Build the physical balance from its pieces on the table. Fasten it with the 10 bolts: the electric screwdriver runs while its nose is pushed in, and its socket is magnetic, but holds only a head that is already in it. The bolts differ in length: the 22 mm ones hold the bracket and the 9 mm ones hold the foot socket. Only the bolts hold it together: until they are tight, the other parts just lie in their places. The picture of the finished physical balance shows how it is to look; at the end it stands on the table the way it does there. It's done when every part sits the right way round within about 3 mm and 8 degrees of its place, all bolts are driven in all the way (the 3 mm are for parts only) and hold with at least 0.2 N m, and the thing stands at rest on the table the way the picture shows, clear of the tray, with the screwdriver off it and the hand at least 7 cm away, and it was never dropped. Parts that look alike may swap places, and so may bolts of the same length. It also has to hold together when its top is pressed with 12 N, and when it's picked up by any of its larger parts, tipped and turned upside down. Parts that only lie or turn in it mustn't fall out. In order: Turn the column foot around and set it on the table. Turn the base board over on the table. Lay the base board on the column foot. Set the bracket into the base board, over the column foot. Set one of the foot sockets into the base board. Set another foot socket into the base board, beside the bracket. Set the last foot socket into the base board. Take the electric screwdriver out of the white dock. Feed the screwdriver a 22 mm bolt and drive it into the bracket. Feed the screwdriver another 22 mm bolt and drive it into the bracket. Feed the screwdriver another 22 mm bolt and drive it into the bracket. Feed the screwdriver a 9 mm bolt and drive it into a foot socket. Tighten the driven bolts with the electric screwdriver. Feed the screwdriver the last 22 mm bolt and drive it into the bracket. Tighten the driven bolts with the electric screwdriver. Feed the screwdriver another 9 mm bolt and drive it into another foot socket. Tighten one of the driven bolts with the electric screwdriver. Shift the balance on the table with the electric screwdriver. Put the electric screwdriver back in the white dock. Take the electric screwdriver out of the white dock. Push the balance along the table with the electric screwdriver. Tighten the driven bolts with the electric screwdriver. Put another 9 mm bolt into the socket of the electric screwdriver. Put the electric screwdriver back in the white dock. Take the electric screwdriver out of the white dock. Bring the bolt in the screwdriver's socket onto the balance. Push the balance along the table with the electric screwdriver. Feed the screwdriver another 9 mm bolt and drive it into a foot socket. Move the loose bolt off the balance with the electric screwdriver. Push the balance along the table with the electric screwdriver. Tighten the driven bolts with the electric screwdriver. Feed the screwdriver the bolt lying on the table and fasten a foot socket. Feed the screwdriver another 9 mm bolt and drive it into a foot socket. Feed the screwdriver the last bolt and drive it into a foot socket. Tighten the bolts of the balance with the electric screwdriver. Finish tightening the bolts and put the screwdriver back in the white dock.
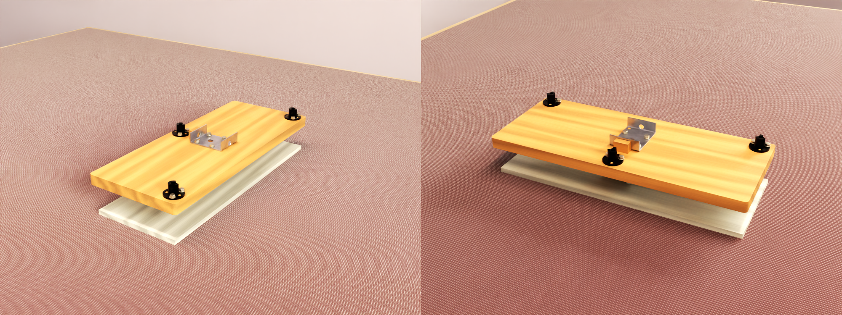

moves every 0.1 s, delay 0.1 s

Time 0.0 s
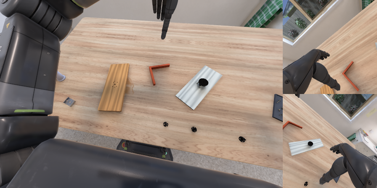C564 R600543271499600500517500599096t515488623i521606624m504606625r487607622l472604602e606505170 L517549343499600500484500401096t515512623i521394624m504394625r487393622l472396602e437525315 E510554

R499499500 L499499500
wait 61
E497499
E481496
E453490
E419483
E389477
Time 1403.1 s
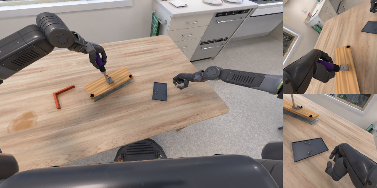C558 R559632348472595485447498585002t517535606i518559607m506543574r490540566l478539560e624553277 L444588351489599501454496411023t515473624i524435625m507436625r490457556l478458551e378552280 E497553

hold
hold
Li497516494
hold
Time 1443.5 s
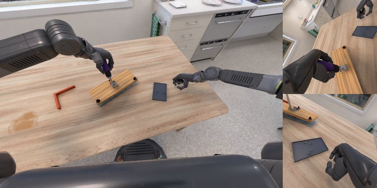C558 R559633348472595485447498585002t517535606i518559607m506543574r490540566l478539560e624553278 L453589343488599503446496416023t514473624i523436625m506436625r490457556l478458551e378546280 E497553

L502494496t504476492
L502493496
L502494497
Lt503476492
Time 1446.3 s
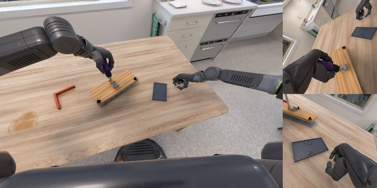C558 R559633348472595485447498585002t517535606i518559607m506543574r490540566l478539560e624553277 L454587342488599502446495416023t514474624i523435625m506436625r490457556l478458551e379545281 E497553

hold
hold
hold
hold
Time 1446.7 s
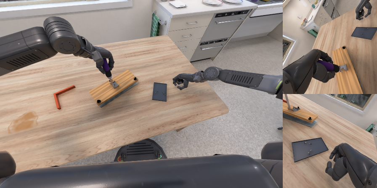C558 R559633348472595485447498585002t517535606i518559607m506543574r490540566l478539560e624553277 L454587342488599502446495416023t514474624i523435625m506436625r490457556l478458551e379545281 E497553

hold
hold
hold
hold
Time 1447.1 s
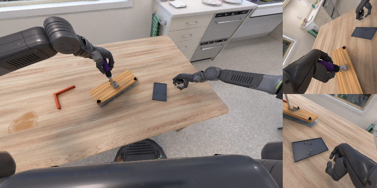C558 R559633348472595485447498585002t517535606i518559607m506543574r490540566l478539560e624553277 L454587342488599502446495416023t514474624i523435625m506436625r490457556l478458551e379545281 E497553

L500498500
L501499501
L502500501
L501501500
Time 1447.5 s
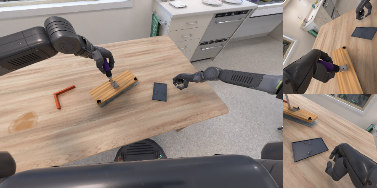C558 R559633348472595485447498585002t517535606i518559607m506543574r490540566l478539560e624553277 L455588343488599502446495416023t514474624i523435625m506436625r490457556l478458551e379545281 E497553

hold
hold
L499498498
hold
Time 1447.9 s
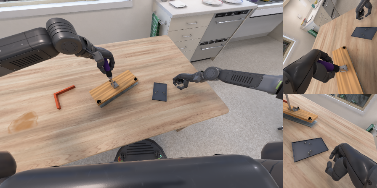C558 R559633348472595485447498585002t517535606i518559607m506543574r490540566l478539560e624553277 L455588343488599502446495416023t514474624i523435625m506436625r490457556l478458551e379545281 E497553

hold
hold
hold
hold
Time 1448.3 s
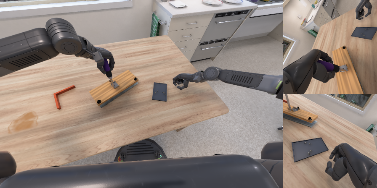C558 R559633348472595485447498585002t517535606i518559607m506543574r490540566l478539560e624553277 L455588342488599502446495416023t514474624i523435625m506436625r490457556l478458551e379545281 E497553

hold
hold
hold
hold
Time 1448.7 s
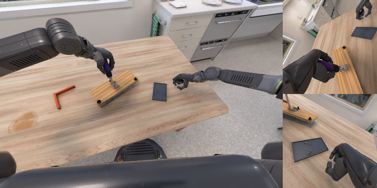C558 R559633348472595485447498585002t517535606i518559607m506543574r490540566l478539560e624553277 L455588342488599502446495416023t514474624i523435625m506436625r490457556l478458551e379545281 E497553

hold
hold
hold
hold
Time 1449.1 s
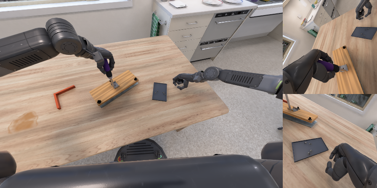C558 R559633348472595485447498585002t517535606i518559607m506543574r490540566l478539560e624553277 L455588342488599502446495416023t514474624i523435625m506436625r490457556l478458551e379545281 E497553

L500499499
L500500500
L500501500
L500501499500498500500
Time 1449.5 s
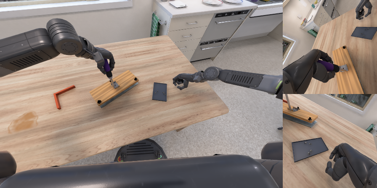C558 R559633348472595485447498585002t517535606i518559607m506543574r490540566l478539560e624553277 L455589343488599502446495416023t514474624i523435625m506436625r490457556l478458551e379545281 E497553

L500500499500493500500
L500500499500488500500
L500500500500483500500e505494506
L500500500500481500500
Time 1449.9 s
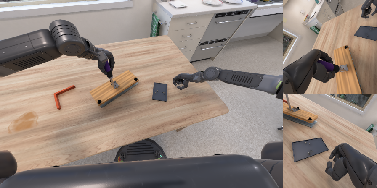C558 R559633348472595485447498585002t517535606i518559607m506543574r490540566l478539560e624553278 L455589343488599500456495410023t514474624i523436625m506436625r490457556l478458551e380545282 E497553

L500500499500480500500
L500500499501480500500
L500500499501480500500
L500500500500481501500
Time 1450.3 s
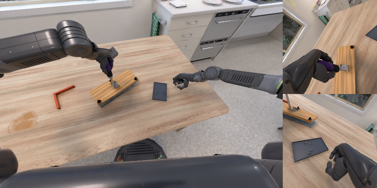C558 R559633348472595485447498585002t517535606i518559607m506543574r490540566l478539560e624553277 L455588343489599498483496402023t514474624i523436625m506436625r490457556l478458551e383543285 E497553

L500500500500481500500
L500499500500480500500
L500498500500480500500e514494511
L500498500500480500500
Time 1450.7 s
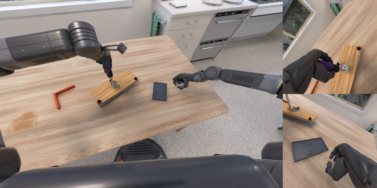C558 R559633348472595485447498585002t517535606i518559607m506543574r490540566l478539560e624553277 L455589343490599495510496401023t514473624i523435625m506436625r490457556l478458551e388542290 E497553

L499498499500480500500
L499498499500480500500
L499498500500481500500
L499498500500483501500
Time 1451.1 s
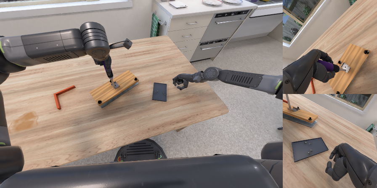C558 R559633348472595485447498585002t517535606i518559607m506543574r490540566l478539560e624553278 L455590343492599493537496407023t514473624i523435625m506436625r490457556l478458551e393541294 E497553

L499498499500489501500
Le504496503
hold
hold
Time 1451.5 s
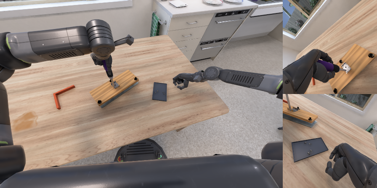C558 R559633347472595485447498585002t517535606i518559607m506543574r490540566l478539560e624554277 L455589343492599492549496413023t514473624i523435625m506436625r490457556l478458551e397540296 E497553

hold
hold
hold
hold
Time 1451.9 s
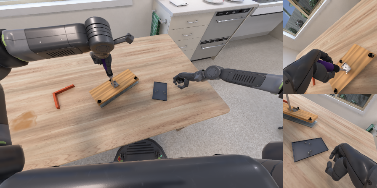C558 R562630347472595485447498585002t517535606i518559607m506543574r490540566l478539560e627551276 L458586342492599492549496413023t514474624i523435625m506436625r490457556l478458551e400537296 E497553

hold
hold
hold
hold
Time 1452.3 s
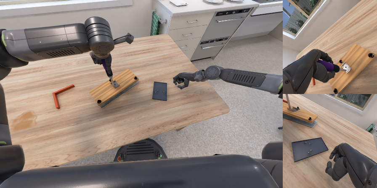C558 R562630347472595485447498585002t517535606i518559607m506543574r490540566l478539560e627551276 L458586342492599492549496413023t514474624i523435625m506436625r490457556l478458551e400537296 E497553

hold
hold
hold
hold
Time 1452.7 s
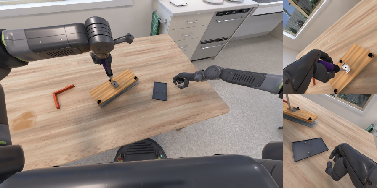C558 R562630347472595485447498585002t517535606i518559607m506543574r490540566l478539560e627551276 L458586342492599492549496413023t514474624i523436625m506436625r490457556l478458551e400537296 E497553

hold
L500497499
L501495498
L501494497
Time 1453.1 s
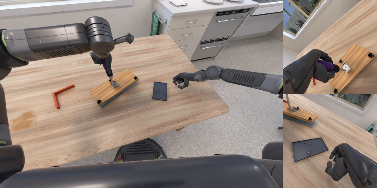C558 R562630347472595485447498585002t517535606i518559607m506543574r490540566l478539560e627551276 L459586342492599491549496413023t514473624i523435625m506436625r490457556l478458551e400537296 E497553

L502493496
hold
L501497498
hold
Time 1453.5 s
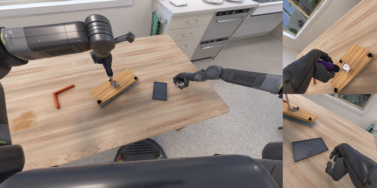C558 R562630347472595485447498585002t517535606i518559607m506543574r490540566l478539560e627551276 L459585341492599492549497413023t514473624i523435625m506436625r490457556l478458551e400536296 E497553

hold
hold
Lt504476492
hold
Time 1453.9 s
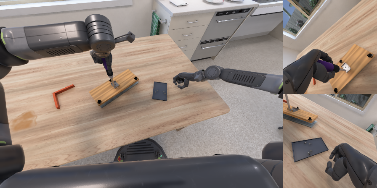C558 R562630347472595485447498585002t517535606i518559607m506543574r490540566l478539560e627551276 L460585341492599492549496413023t515473624i523435625m506436625r490457556l478458551e401536296 E497553

hold
Lt503476492
hold
hold
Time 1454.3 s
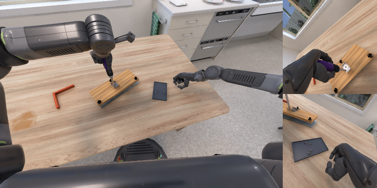C558 R562630347472595485447498585002t517535606i518559607m506543574r490540566l478539560e627551276 L460585341492599492549496413023t515474624i523435625m506436625r490457556l478458551e401536296 E497553

hold
hold
hold
hold
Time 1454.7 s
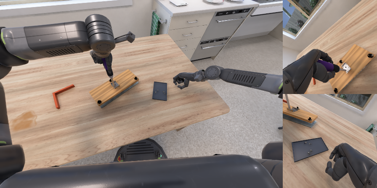C558 R562630347472595485447498585002t517535606i518559607m506543574r490540566l478539560e627551276 L460585341492599492549496413023t515474624i523435625m506436625r490457556l478458551e401536296 E497553

hold
hold
hold
hold
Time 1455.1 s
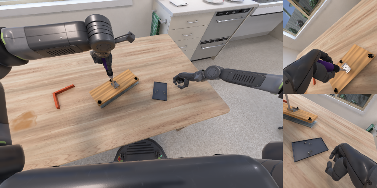C558 R562630347472595485447498585002t517535606i518559607m506543574r490540566l478539560e627551276 L460585341492599492549496413023t515474624i523435625m506436625r490457556l478458551e401536296 E497553

hold
hold
hold
hold
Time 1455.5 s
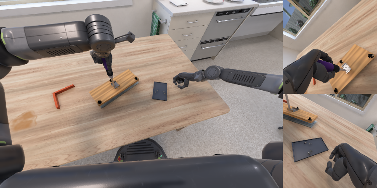C558 R562630347472595485447498585002t517535606i518559607m506543574r490540566l478539560e627551276 L460585341492599492549496413023t515474624i523435625m506436625r490457556l478458551e401536296 E497553

hold
hold
Lt502476492
hold
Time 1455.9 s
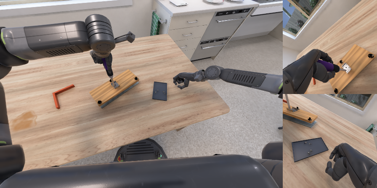C558 R562630347472595485447498585002t517535606i518559607m506543574r490540566l478539560e627551276 L460585341492599492549496413023t515474624i523435625m506436625r490457556l478458551e401536296 E497553

hold
Lt503476492
hold
hold
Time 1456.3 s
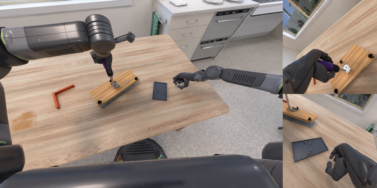C558 R562630347472595485447498585002t517535606i518559607m506543574r490540566l478539560e627551276 L460585341492599492549496413023t514473624i523435625m506436625r490457556l478458551e401536296 E497553

hold
hold
hold
hold
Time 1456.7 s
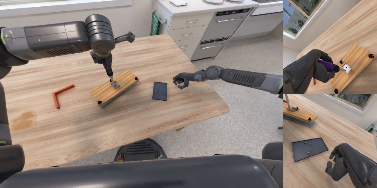C558 R562630347472595485447498585002t517535606i518559607m506543574r490540566l478539560e627551276 L460585341492599492549496413023t514473624i523435625m506436625r490457556l478458551e401536296 E497553

L499498497
L500498495
L500498495
L500499497
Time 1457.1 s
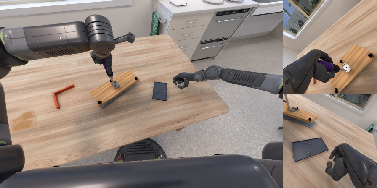C558 R562630347472595485447498585002t517535606i518559607m506543574r490540566l478539560e627551276 L460585340492599492549496413023t514473624i523435625m506436625r490457556l478458551e401536296 E497553

hold
hold
Lm500507498
hold
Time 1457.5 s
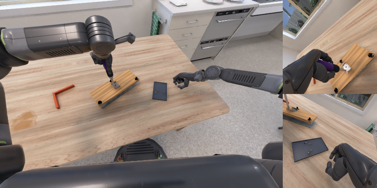C558 R562630347472595485447498585002t517535606i518559607m506543574r490540566l478539560e627551276 L460585340492599492549496413023t514473624i523435625m506436625r490457556l478458551e401536296 E497553

hold
Lm500507497
hold
Li498514495
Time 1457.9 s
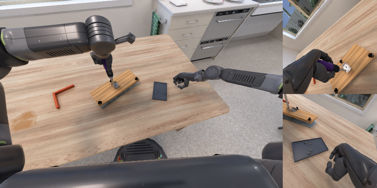C558 R562630347472595485447498585002t517535606i518559607m506543574r490540566l478539560e627551276 L460585340492599492549496413023t514474624i523435625m506436625r490457556l478458551e401536296 E497553

hold
hold
hold
hold
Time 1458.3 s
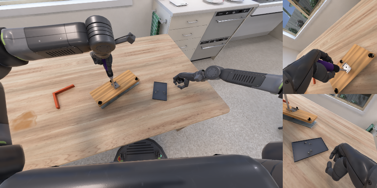C558 R562630347472595485447498585002t517535606i518559607m506543574r490540566l478539560e627551276 L460585340492599492549496413023t514473624i523435625m506436625r490457556l478458551e401536296 E497553

hold
hold
hold
hold
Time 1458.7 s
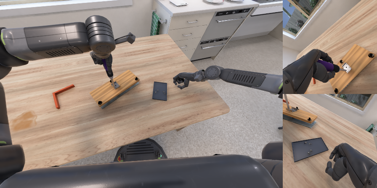C558 R562630347472595485447498585002t517535606i518559607m506543574r490540566l478539560e627551276 L460585340492599492549496413023t514473624i523435625m506436625r490457556l478458551e401536296 E497553

hold
hold
L500499499
L500501499
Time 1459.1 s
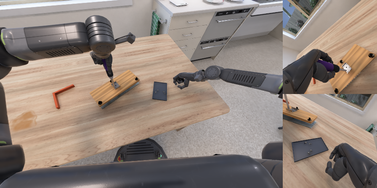C558 R562630347472595485447498585002t517535606i518559607m506543574r490540566l478539560e627551276 L460585340492599492549496413023t514473624i523435625m506436625r490457556l478458551e401536296 E497553

L500502499
L500501499500503500500
L500500499500509500500
L499501498500514499500
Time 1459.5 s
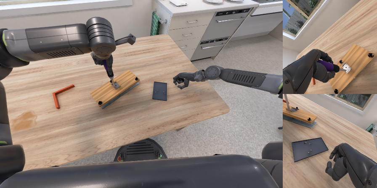C558 R562630347472595485447498585002t517535606i518559607m506543574r490540566l478539560e627551276 L460586340492599492546497411023t514473624i523435625m506436625r490457556l478458551e401537296 E497553

L499500497500517499500
L499500497500519500500
L499500497500520500500e486501489
L500500497500520500500
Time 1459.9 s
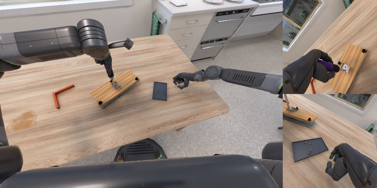C558 R562630347472595485447498585002t517535606i518559607m506543574r490540566l478539560e627551276 L460586340490599494520496402023t515473624i523435625m506436625r490457556l478458551e395538292 E497553

L500500497500520500500
L499500498500520500500
L499500498500520500500
L499500498500520500500
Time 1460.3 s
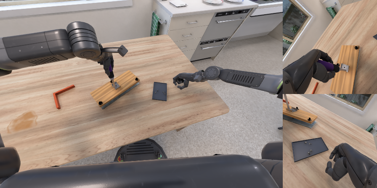C558 R559632348472595485447498585002t517535606i518559607m506543574r490540566l478539560e624553277 L458588340488599497492496400023t514473624i523435625m506436625r490457556l478458551e386541288 E497553

L498500498500520500500
L498500498500520499500e488502488
L499500498500520499500
L499500497500519500500
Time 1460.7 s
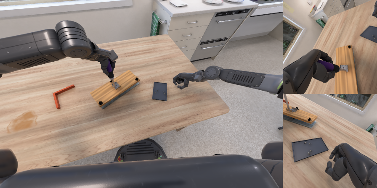C558 R559632348472595485447498585002t517535606i518559607m506543574r490540566l478539560e624552277 L458588340488599500468496405023t514474624i523436625m506436625r490457556l478458551e383542285 E497553

L499500497500520500500
L499500498500515500500
L499500499500508499500
hold
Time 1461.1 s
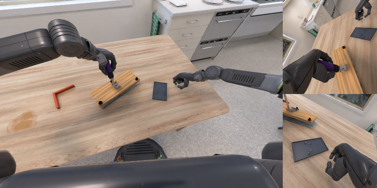C558 R562630347472595485447498585002t517535606i518559607m506543574r490540566l478539560e627551276 L461587339488599502447496416023t514473624i523435625m506436625r490457556l478458551e383542281 E497553

hold
L500498499500500500500
hold
hold
